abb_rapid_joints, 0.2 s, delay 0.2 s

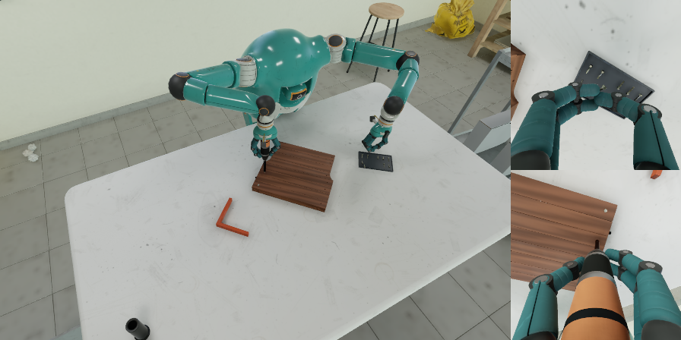R joints 132 98 -98 130 -75 81 -4, 399 -285 151, 2 1 -100, -49 -87 -2, 25, tips 0 -22 145, 12 21 146, -12 21 146. L joints 100 68 -70 103 -87 80 136, 520 181 62, 1 -12 -99, 20 97 -12, 0, tips 0 6 129, 12 -3 130, -12 -3 130. Torso joints 375. Base. Camera 1151 -687 1065, -58 27 -77, 44 90 -1
T_ROB_R: MoveAbsJ [132.2,98.2,-97.8,129.7,-75.0,80.8,-4.4], vmax, fine, tool0;
T_ROB_R: g_MoveTo 25.5;
T_ROB_R: Set_thumb [0.0,-21.7,144.8];
T_ROB_R: Set_index [11.5,21.0,146.0];
T_ROB_R: Set_middle [-11.5,20.8,145.6];
T_ROB_L: MoveAbsJ [100.1,68.4,-70.4,103.2,-86.6,79.8,136.0], vmax, fine, tool0;
T_ROB_L: g_MoveTo 0.0;
T_ROB_L: Set_thumb [0.0,6.3,128.7];
T_ROB_L: Set_index [11.5,-3.3,129.9];
T_ROB_L: Set_middle [-11.5,-2.9,130.0];
Set_torso [375.2];
Set_base [0.0,0.0,0.0];

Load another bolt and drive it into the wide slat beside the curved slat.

T_ROB_R: MoveAbsJ [131.9,98.4,-98.0,129.9,-75.4,80.4,-4.5], vmax, fine, tool0;
T_ROB_R: g_MoveTo 10.4;
T_ROB_R: Set_thumb [0.0,-3.7,137.8];
T_ROB_R: Set_index [11.5,7.5,141.6];
T_ROB_R: Set_middle [-11.5,7.8,141.7];
T_ROB_L: MoveAbsJ [99.0,70.9,-67.7,106.6,-82.7,75.8,104.2], vmax, fine, tool0;
T_ROB_L: g_MoveTo 0.3;
T_ROB_L: Set_thumb [0.0,4.7,128.2];
T_ROB_L: Set_index [11.5,-1.3,129.1];
T_ROB_L: Set_middle [-11.5,-1.9,129.5];
Set_torso [371.7];
